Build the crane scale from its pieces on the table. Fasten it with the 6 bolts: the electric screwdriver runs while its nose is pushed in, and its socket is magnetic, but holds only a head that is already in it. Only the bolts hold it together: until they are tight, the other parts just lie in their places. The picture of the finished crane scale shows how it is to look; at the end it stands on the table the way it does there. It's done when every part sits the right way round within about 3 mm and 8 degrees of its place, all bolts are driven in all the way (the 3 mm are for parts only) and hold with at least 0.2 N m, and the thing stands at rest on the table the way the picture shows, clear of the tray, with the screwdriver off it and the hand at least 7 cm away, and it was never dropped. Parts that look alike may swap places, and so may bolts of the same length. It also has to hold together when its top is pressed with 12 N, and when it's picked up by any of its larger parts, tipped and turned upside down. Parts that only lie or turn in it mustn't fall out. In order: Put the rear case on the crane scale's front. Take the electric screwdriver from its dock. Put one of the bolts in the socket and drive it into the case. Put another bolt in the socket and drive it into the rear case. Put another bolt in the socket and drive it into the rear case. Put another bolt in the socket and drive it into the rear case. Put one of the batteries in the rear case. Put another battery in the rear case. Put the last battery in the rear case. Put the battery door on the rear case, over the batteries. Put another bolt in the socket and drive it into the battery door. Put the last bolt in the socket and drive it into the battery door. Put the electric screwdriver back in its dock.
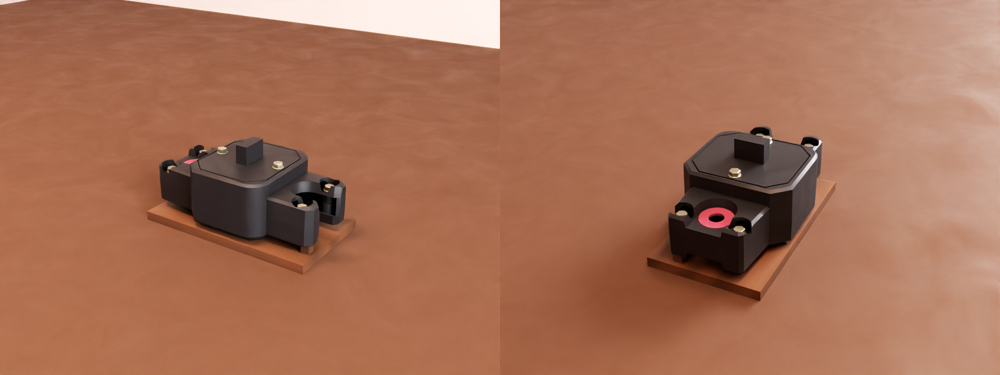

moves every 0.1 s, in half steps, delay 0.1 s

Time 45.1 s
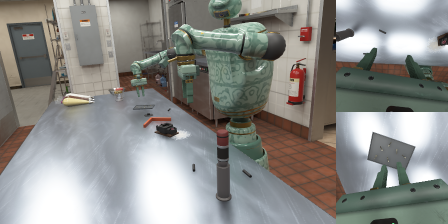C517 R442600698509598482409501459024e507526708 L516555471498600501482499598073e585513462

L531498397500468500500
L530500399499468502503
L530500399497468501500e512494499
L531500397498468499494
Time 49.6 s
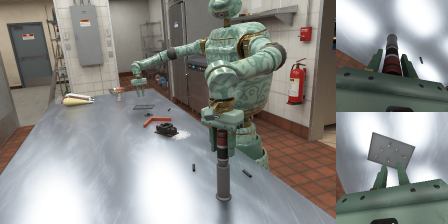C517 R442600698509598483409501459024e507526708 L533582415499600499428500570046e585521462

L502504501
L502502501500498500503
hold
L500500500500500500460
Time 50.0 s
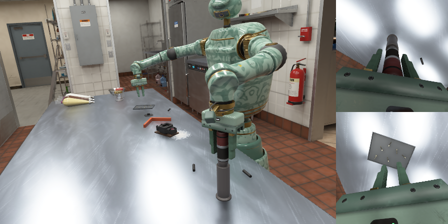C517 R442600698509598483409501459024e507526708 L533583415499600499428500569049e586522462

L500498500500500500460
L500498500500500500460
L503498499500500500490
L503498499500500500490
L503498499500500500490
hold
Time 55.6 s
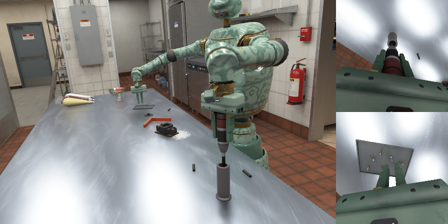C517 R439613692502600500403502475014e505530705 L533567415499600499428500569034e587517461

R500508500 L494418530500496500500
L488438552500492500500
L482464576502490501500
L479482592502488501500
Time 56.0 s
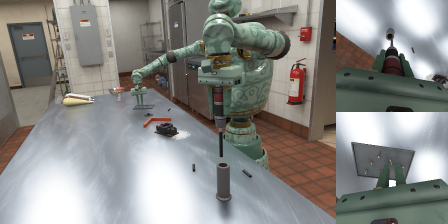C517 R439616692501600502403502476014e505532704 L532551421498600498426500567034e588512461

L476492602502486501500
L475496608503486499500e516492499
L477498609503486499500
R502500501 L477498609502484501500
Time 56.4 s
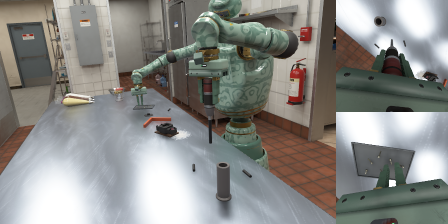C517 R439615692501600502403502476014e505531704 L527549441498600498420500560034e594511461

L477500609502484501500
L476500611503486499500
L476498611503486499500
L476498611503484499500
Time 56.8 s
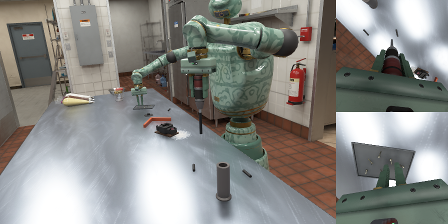C517 R439616692501600502403502476014e505531704 L521549463498600498414499551034e593510461

L476500611500484500500e461480507
Re499496502 L475500608500486500500
L475498608502486501500e447478512
L475500608503484499500
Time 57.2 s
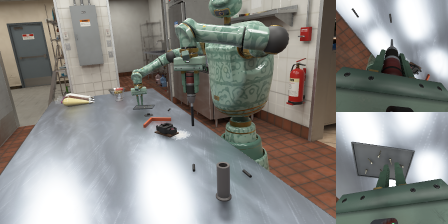C517 R439615692501600502403501476014e505531704 L516549485498600497409499541034e585507462

L475492608502484501500
L481498611502486501500
L477498609500486500500
L475498608501486498500e425468539
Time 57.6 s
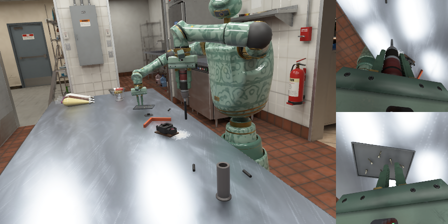C517 R439616692501600502403502476014e505531704 L511549507498600498405499531034e573503466

Re502504505 L474498610503484499500
L475496608502484501500
L477498609502484501500e426472559
L477494609502486501500
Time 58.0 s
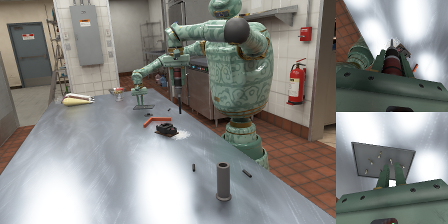C517 R439616692502600502403502476014e505531705 L505550529499600498402500520034e556498475

L479498610502486501500
L478500607502486501500
L477498609500484500500
L478496603500484500500
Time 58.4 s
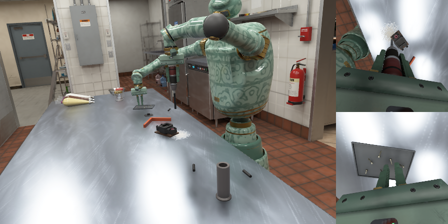C517 R439616692501600502403502476014e505531705 L499550554499600498400499508034e539491494

L481496596502486501500
L484496577502490501500
L488498555502494501500
L493498532501496503500
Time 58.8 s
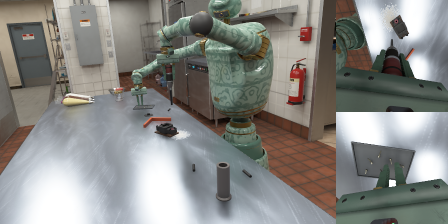C517 R439616692501600502403502476014e505531705 L496549570500600497400500500034e533489506

hold
L500496504
hold
L502498501
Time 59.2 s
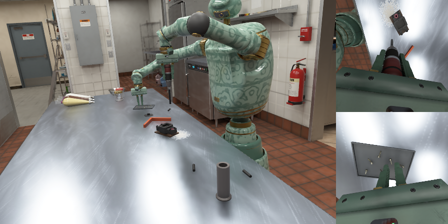C517 R439616692501600502403502476014e505531705 L494550574499600498400499498034e531489510

hold
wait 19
R500498500500500500497
R500502500
R501508498
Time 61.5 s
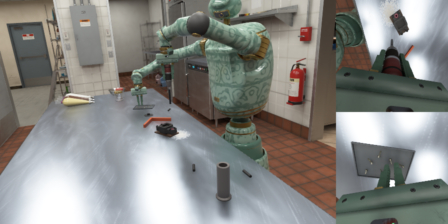C517 R439616692501600502403502476011e505531704 L495550574499600498400499498034e531489510

R503514499
R503516499
R502512501500498500500
R500508500499498502503
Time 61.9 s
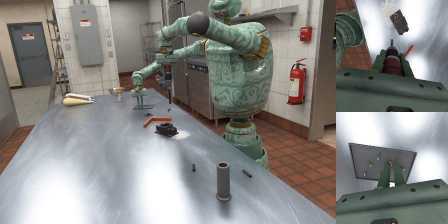C517 R439619692502600502403502476011e504532704 L495550574499600498400499498034e531489510

R500504500
R500502500500500500496
hold
R503500499500500500489
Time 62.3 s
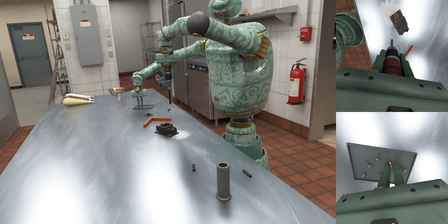C517 R439619692501600502403502475010e504533703 L495550574499600498400499498034e531489510

hold
hold
hold
hold
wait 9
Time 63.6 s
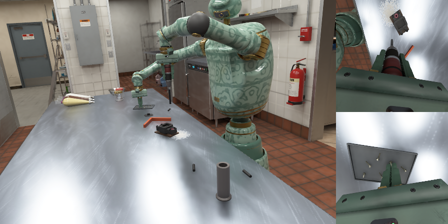C517 R439619692501600502403501475002e504533703 L495550574499600498400499498034e531489510

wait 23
R500494500
R500486500
R504470493496500498500
R508456484496498496500
R517444466491496491500
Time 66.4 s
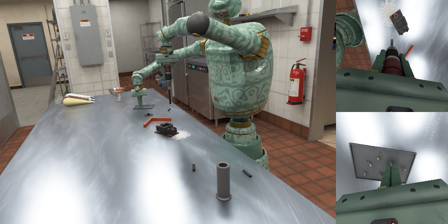C517 R439617691501600501403502475002e505532704 L494550574499600498400499498034e531489510

R525440445485492486500
R535446426479490480500
R542454411474488476500
R546468398470488474500
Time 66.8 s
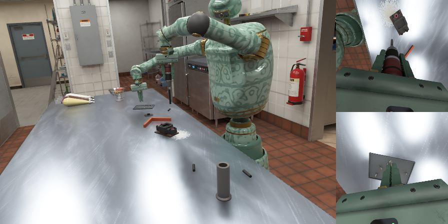C517 R444605681510599491405507470002e505527706 L495550574499600498400499498034e531489510

R547480392467486472500
R550490391465486471500
R551494389464486473500
R552494387463488475500
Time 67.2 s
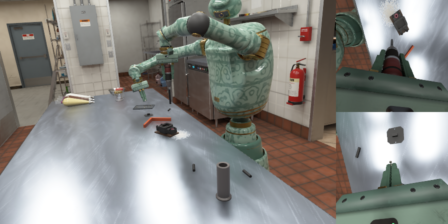C517 R453600660530591472411517458002e502528702 L495550574499600498400499498034e531489510

R551492389463488475500
R549490388461488476500
R548490390461490476500
R547492392462492477500
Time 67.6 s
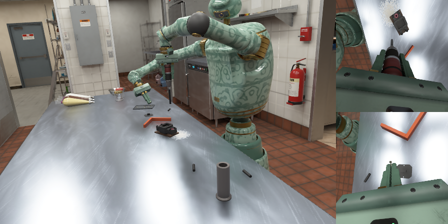C517 R464598637548575454418519445002e499534695 L495550574499600498400499498034e531489510

R547492392462492479500
R547490392461492480500 L502500501
R546488393461494480500 L502506501
R546490393460494478500e495546444 L502512501
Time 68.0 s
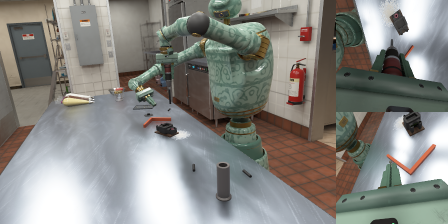C517 R473595615561552441425515436002e497543686 L494550574499600498400499498034e531489510

R545492397459496479500 L503514499
R545494397461496480500 L503514499
R546496398462498481500 L502510501
R547502405468500484500 L502506501
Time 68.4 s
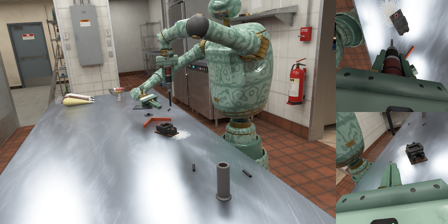C517 R482593594570524432429507429002e496553674 L495553574499600498400499498034e530491509

R548504412473500487500
R547504427482500491500
R544502444488500496500
R534500463
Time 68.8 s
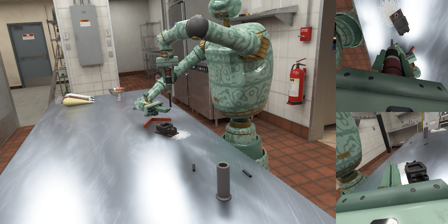C517 R491593576572503431431500428002e500562660 L495554574499600498400499498034e530492509

R522498478
R513498488
hold
hold
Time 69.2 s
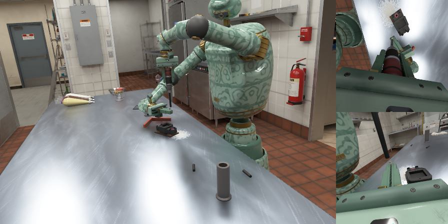C517 R496593570572501430430498428002e501565659 L495554574499600498400499498034e530492509

hold
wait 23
L501500498
L503504495
L502506492
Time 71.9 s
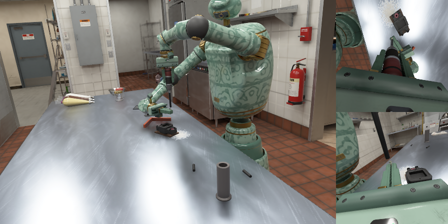C517 R496593570572502430430498428002e501565659 L495554574499600498400499498034e530492509

L502506492
L500506496
L501504498
L500502500
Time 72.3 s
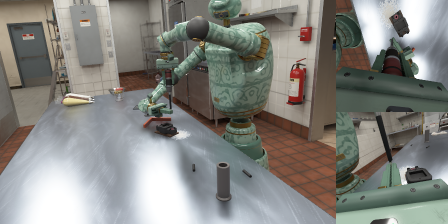C517 R496593570572502430430498428002e501565659 L495556573499600498400499498034e530493508

hold
L499500502
L498500504500500500500
hold
L501500503
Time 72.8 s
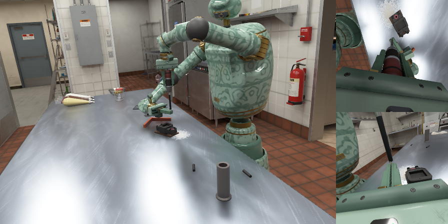C517 R496594570572502430430498428002e501565659 L494557573499600498400499498034e530493508

L502500501502522501500
L502500501502556501500
L501502498500578500500
L500500500500586500500
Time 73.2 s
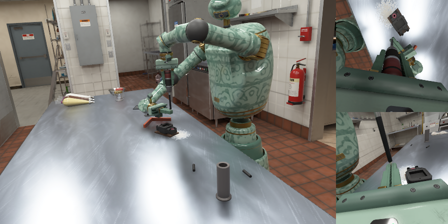C517 R496593570572502430430498428002e501565659 L494557573499600498401499516034e529496508

L500500500500586500500
L502500501499588502500
R502498501499500497500 L500502500500586500500
L500502500500586500500
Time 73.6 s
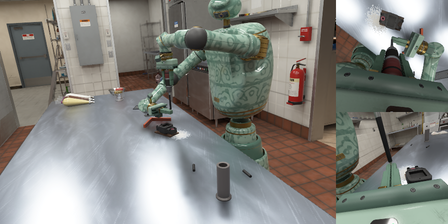C517 R496594570572502430430498428001e501565659 L496557574498600499429499571034e528503507

L500502500500586500500
L502502501499586502500
L502500501499564502500
L502500501499532502500
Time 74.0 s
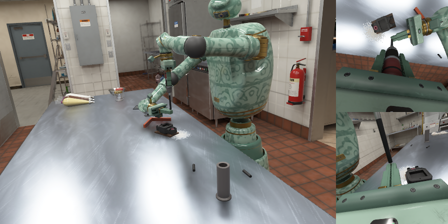C517 R496594570572501430430499428001e501565659 L497557574498600500484499599034e527511507

hold
hold
hold
hold
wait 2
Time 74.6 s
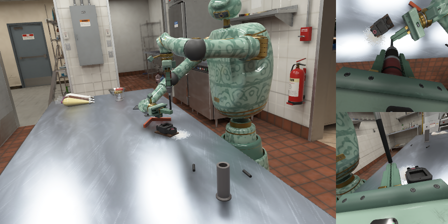C517 R496594570572501430430499428001e501565659 L497557573498600501498499600034e526512507

hold
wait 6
R502498501499500502515
hold
hold
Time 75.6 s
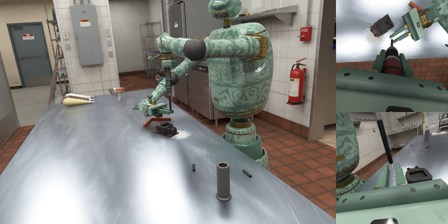C517 R496593570572501430430498428016e501565659 L497558573498600500498500600034e526512507

hold
R502500501500500500507
L502490501
R500502500502500501519 L502486501
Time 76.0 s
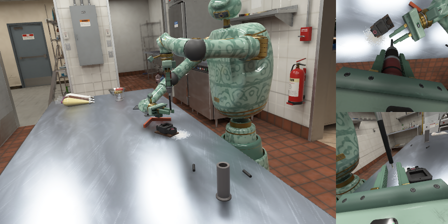C517 R496593570572501430430498428023e501565659 L497558573498600500498500600034e526512507

R499506497504500502500 L502484501
R498508490504500504522 L501486498
R491510478513500513500 L500492491
R485510463522500522514 L500498482
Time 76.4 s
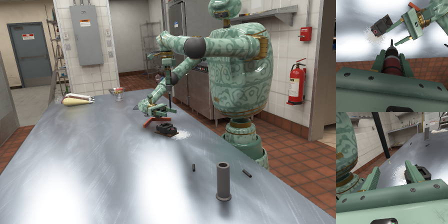C517 R496595569572505430430499428064e501564658 L497555573498600500498500600034e527510507

R476512450533500532500 L500504464
R472516444537500538506 L500508446
R473524451532502534500 L498510432
R479536461525502526500 L497512425
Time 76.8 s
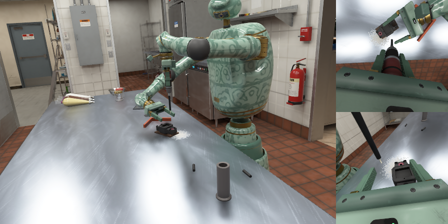C517 R491599558567537436431499428084e496557651 L497557565497600500498500600034e529512501

R488546479514500516500 L497516425
R496548491507500508495 L498522432500500500500
R501546498 L498528445
R501536498 L499536462
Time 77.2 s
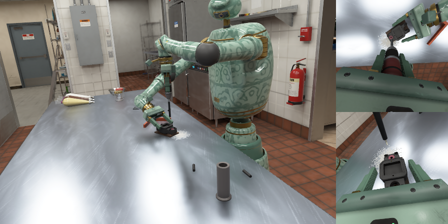C517 R489608554563549440431500428079e496556642 L496561550497600501498499600034e536517491

R502522501 L501540480
R502512501500500500460 L501538494
R501504503500500500460 L502528501
R500502500501500503490 L502518501
